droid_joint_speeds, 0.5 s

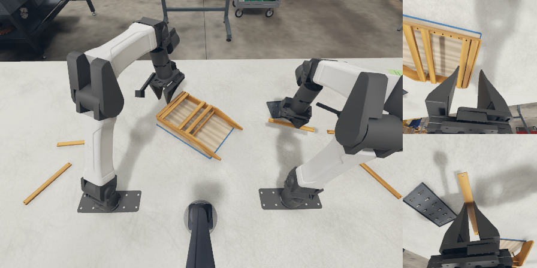R joints -9 1 117 61 89 -81, 318 -382 824, 2 1 -100, -95 30 -2, 15. L joints 24 34 61 82 86 -12, 412 138 875, 2 -8 -100, 60 80 -5, 44. Camera -90 -1 1392, 55 -1 -84, -2 -100 0

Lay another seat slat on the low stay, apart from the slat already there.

[0.56, 0.32, -0.67, 0.25, 0.00, 1.72, 0.85, -0.58, -0.34, 0.46, -0.03, -0.07, -0.55, 0.41]
